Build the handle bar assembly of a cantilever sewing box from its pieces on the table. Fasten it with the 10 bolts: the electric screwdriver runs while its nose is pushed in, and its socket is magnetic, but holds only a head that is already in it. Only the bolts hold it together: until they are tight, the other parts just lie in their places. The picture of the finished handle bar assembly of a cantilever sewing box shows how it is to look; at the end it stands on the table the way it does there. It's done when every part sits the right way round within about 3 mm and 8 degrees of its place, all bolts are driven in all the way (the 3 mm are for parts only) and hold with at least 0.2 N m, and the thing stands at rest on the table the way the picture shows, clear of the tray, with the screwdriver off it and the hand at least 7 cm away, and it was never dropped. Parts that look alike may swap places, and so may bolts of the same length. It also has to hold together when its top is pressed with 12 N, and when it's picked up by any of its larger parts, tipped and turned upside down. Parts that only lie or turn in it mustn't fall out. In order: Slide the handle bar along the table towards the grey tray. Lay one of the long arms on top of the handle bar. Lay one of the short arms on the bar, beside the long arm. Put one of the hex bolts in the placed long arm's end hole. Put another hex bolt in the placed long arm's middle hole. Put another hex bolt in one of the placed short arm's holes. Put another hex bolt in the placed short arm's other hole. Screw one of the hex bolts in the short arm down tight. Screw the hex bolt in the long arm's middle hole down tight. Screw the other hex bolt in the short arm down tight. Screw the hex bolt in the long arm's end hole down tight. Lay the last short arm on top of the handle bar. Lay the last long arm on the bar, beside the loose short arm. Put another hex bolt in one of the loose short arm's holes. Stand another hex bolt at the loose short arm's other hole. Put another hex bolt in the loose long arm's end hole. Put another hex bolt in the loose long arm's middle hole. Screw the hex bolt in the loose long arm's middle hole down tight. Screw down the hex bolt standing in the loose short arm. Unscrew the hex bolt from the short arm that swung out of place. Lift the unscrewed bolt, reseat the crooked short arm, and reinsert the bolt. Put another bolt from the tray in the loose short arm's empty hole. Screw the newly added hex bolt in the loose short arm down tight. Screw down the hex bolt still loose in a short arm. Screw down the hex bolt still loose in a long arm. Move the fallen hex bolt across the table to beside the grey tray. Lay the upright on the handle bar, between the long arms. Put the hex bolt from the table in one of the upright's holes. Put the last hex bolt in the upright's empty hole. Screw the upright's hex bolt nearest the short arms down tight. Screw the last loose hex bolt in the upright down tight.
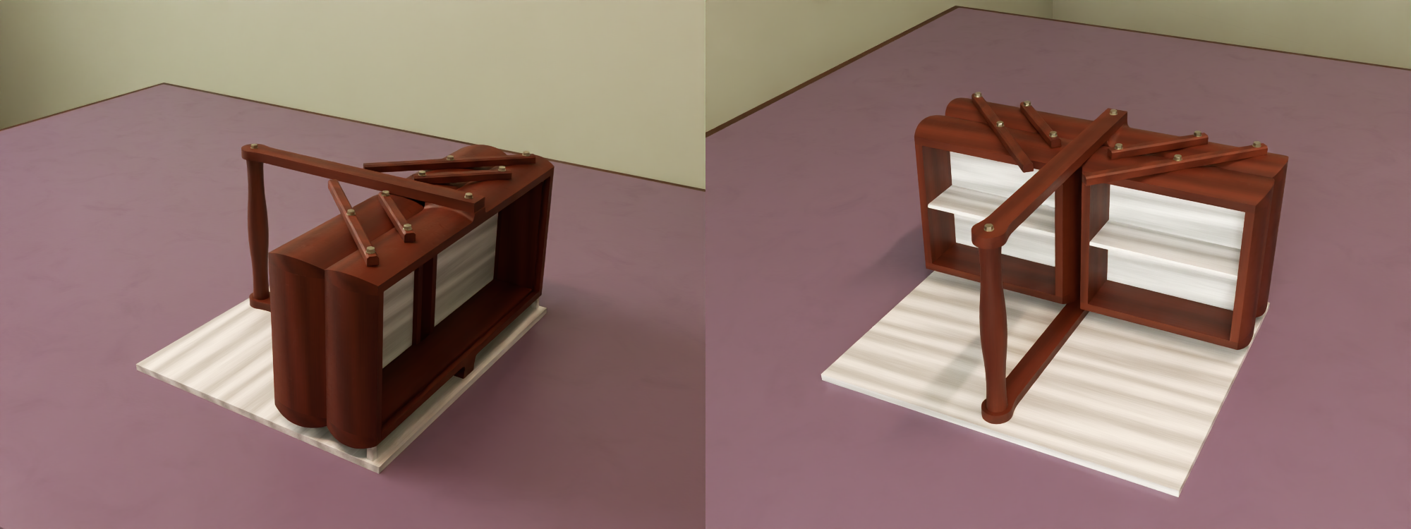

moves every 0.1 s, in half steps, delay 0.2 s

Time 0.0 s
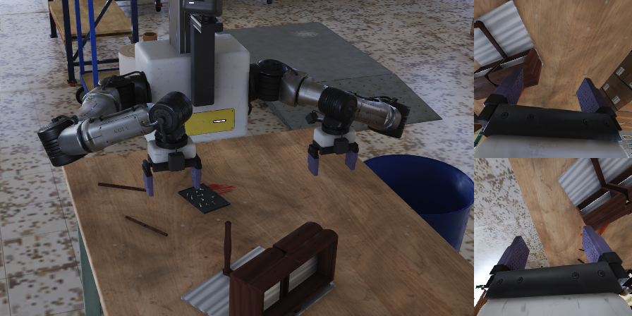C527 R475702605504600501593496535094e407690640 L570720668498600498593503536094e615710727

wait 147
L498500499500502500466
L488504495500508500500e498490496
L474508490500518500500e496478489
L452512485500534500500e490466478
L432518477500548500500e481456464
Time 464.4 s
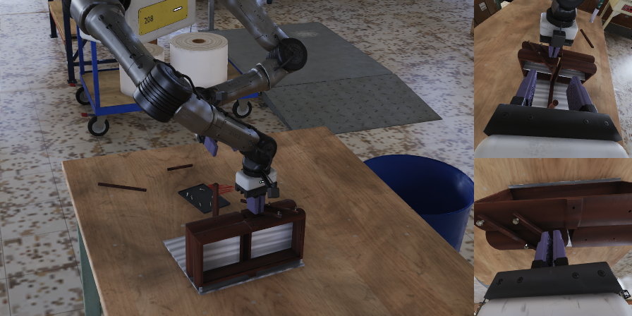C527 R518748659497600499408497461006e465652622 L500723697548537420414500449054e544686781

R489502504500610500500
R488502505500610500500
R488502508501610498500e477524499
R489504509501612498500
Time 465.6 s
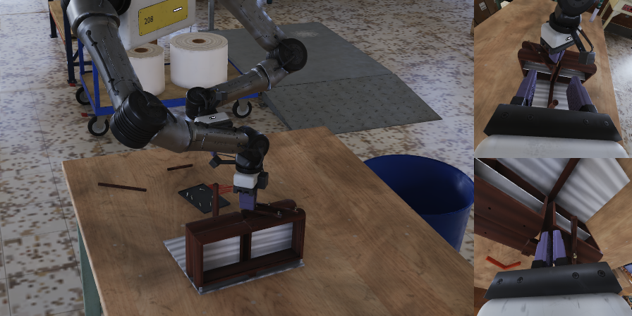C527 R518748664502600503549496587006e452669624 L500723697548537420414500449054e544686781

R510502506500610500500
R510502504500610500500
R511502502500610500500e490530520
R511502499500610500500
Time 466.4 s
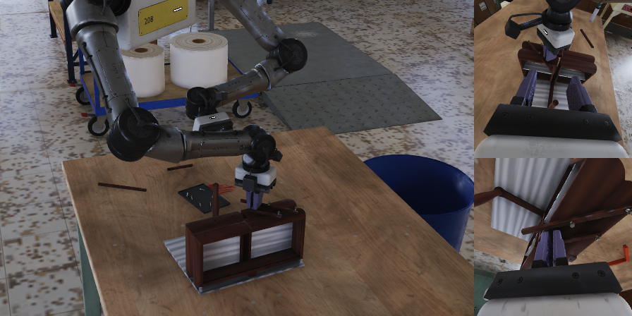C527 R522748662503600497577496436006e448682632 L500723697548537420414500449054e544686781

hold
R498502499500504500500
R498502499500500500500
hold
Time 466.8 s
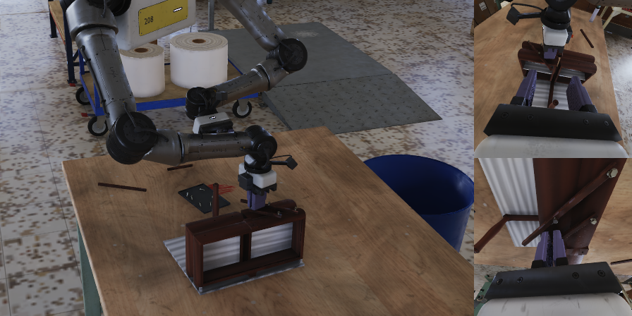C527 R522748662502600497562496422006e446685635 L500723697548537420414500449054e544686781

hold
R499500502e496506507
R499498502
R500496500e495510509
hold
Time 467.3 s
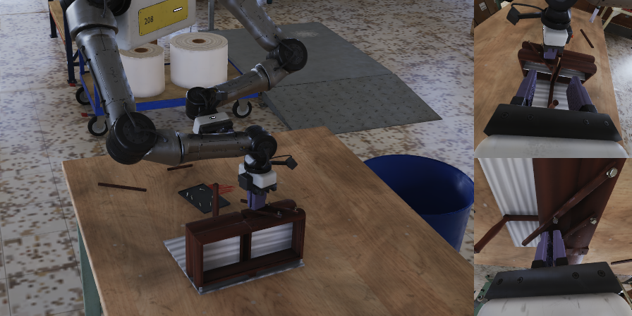C527 R522748662503600496563496422006e446686636 L500723697548537420414500449054e544686781

hold
hold
hold
hold
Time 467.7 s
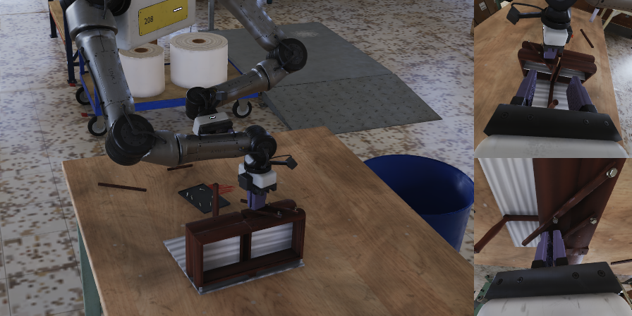C527 R522748662503600497563496422006e445687637 L500723697548537420414500449054e544686781

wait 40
R499500502
R499500502500500500515
R499500502500500500508
hold
hold
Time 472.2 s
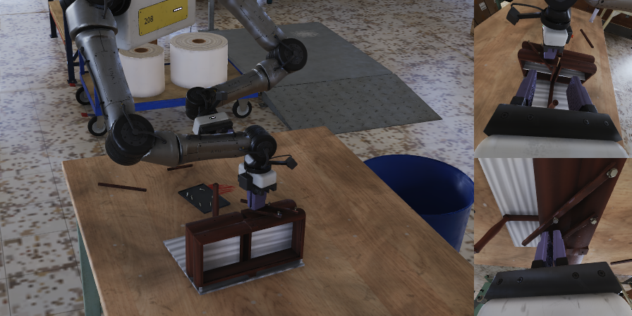C527 R522748662503600497563496422006e445687637 L500723697548537420414500449054e544686781

hold
hold
R497500497
R494500495
R489500491
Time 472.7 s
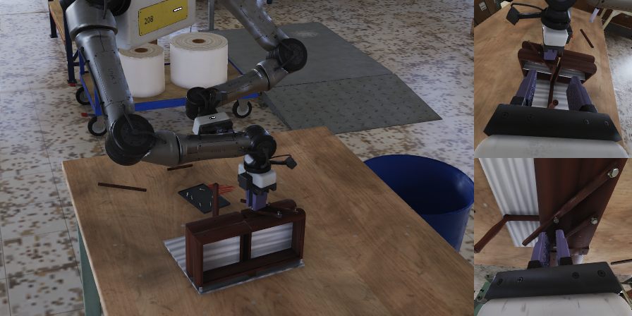C527 R522748662503600497563496422014e445687637 L500723697548537420414500449054e544686781

R488498489
R491498492500474500500
R497498497500426500500
R500500500500394500500
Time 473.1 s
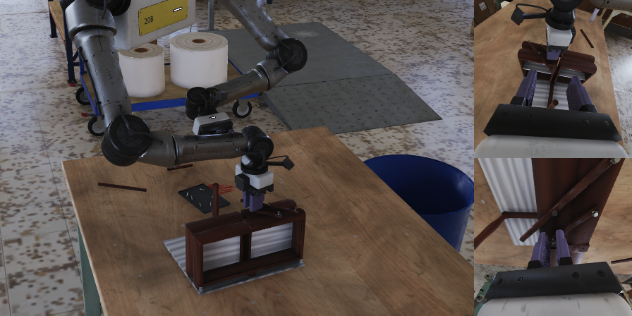C527 R519748660503600497574496433014e443686635 L500723697547537420414500449054e544686781

R501500498500384500500
R500500497499384502500e521466476
R501498498500384500500
R500498500502384501500
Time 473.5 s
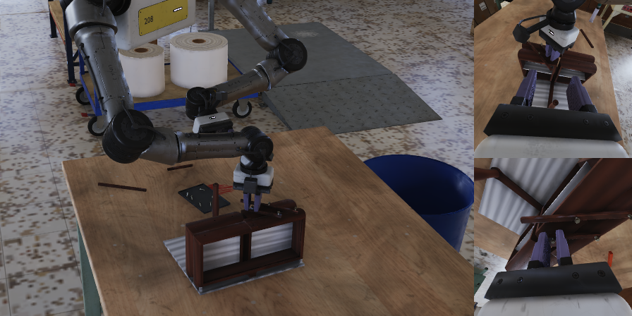C527 R521748661504600499600496502014e447680630 L500723697548537420414500449054e544686781

R499500502502382501500e520468483
R500500500500382500500
R501498498500382500500
R500500500500384500500e520468486
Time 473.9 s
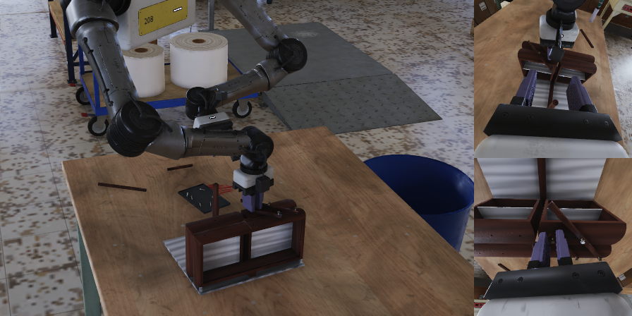C527 R521748663503600503562496578014e451673626 L500723697548537420414500449054e544686781

R500500500500384500500
R500498500500382500500
R500498500500382500500
R500500500500384500500e522468493
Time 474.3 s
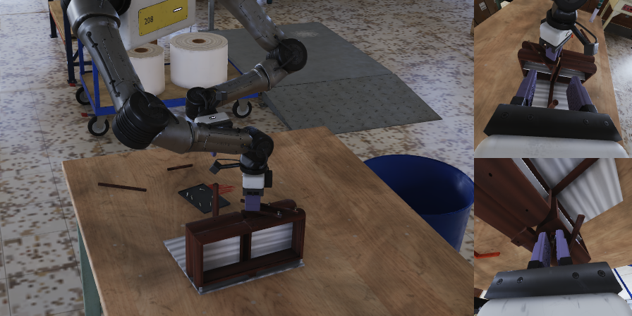C527 R519748664500600504468496595014e455667624 L500723697548537420414500449054e544686781

R500500500500384500500
R503498500500382500500
R500500503500382500500
R499500502500384500500e523472499
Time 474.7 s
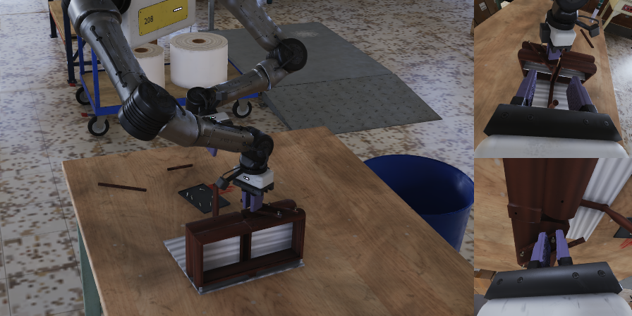C527 R518748664497600503411496546014e459661622 L500723697548537420414500449054e544686781

R498500499500384500500
R501498498500382500500
R500500500500382500500
R502500501500382500500e524472503
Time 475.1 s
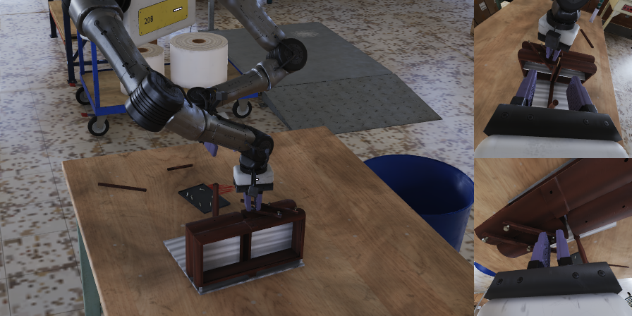C527 R517748662497600499413497450014e463655622 L500723697548537420414500449054e544686781

R501500498500384500500
R501498498500384500500
R500500500500382500500
R499500502500382500500e520476507
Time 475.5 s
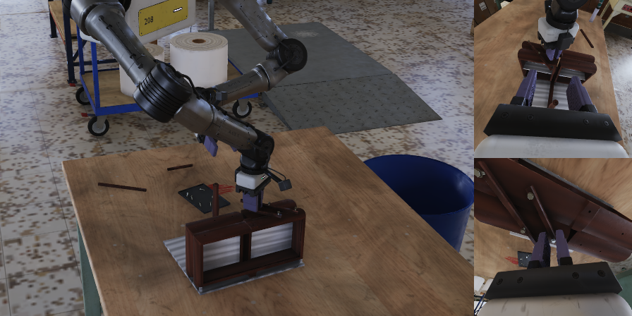C527 R518748661498600497472497404014e468650623 L500723697548537420414500449054e544686781

R500500500500384500500
R500500500500410500500
R500500500500456500500
R498500499500488500486
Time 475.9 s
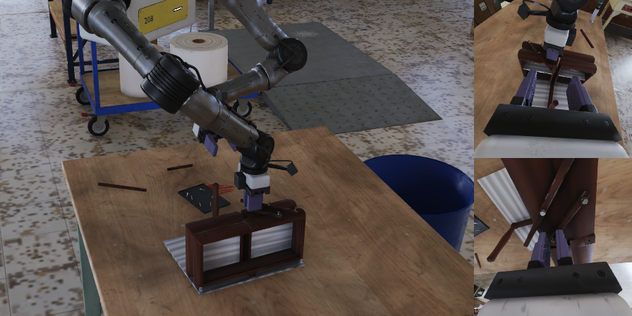C527 R519748660502600497550496413014e471646624 L500723697548537420414500449054e544686781

R500500500
hold
hold
hold
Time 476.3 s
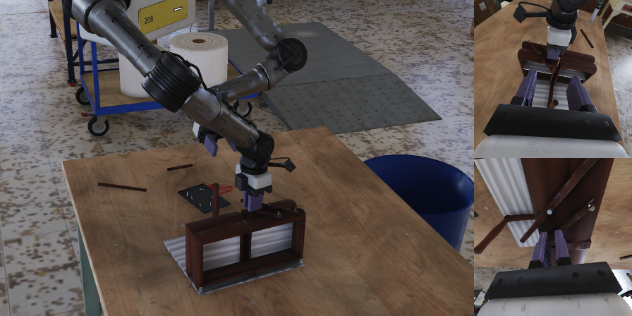C527 R519748660502600497555496416006e472645624 L500723697548537420414500449054e544686781

hold
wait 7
R500500500500518500500
R500500500500564500500e493508496
R500500500500602500500
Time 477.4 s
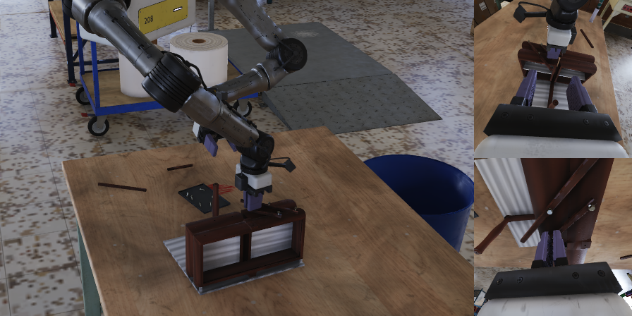C527 R519748660502600496550496413006e471646624 L500723697548537420414500449054e544686781

R500500500500616500500
R500500500500618500500
R500500500500618500500e483520495
R500500500500618500500
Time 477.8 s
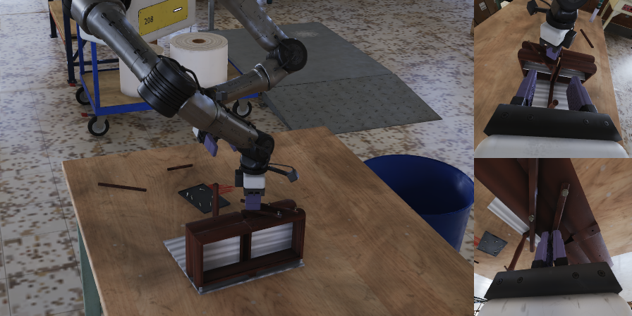C527 R518748660499600496482496402006e467650623 L500723697547537420414500449054e544686781

R500502500500618500500
R502502501500618500500
R500502503500618500500e483522501
R500502503500618500500
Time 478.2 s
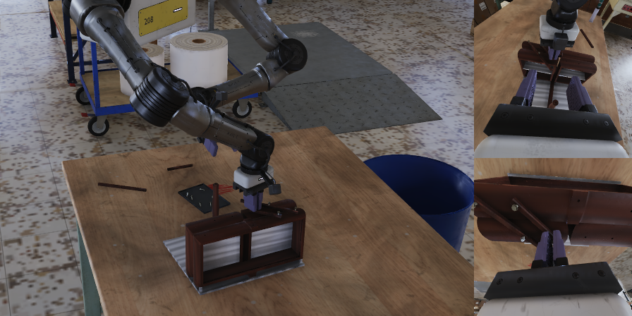C527 R517748662496600499407496462006e463656622 L500723697547537420414500449054e544686781

R500502503501616498500
R500500503501618498500
R502500501501618498500e482524503
R502500501500618500500
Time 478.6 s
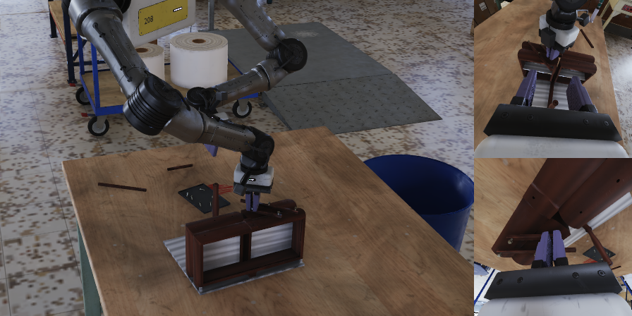C527 R518748663497600502407496537006e459661622 L500723697548537420414500449054e544686781

R502500501500618500500
R502500501501618498500
R503500500501618498500e482526508
R504500501500618500500
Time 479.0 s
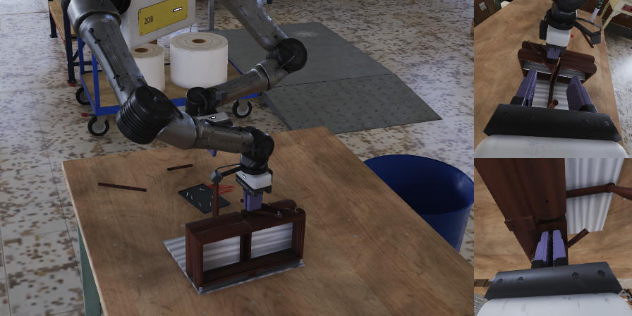C527 R520748664500600504482496598006e454667624 L500723697547537420414500449054e544686781

R503500500500618500500
R502500501500618497500e479530511
R502500501500616497500
R503500500500616500500
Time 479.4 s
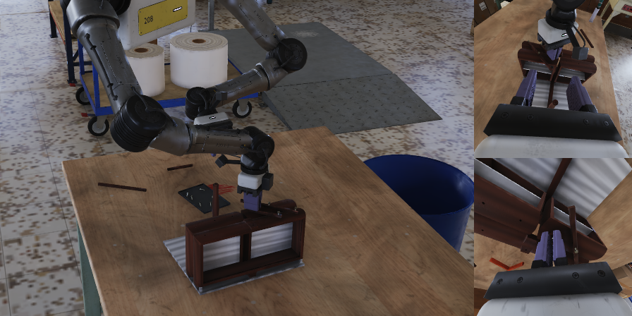C527 R521748662503600503565496576006e451673626 L500723697547537420414500449054e544686781

R503500500500618500500e483530517
R503500500498618499500
R502500501498618499500
R500500500500618500500e483530522
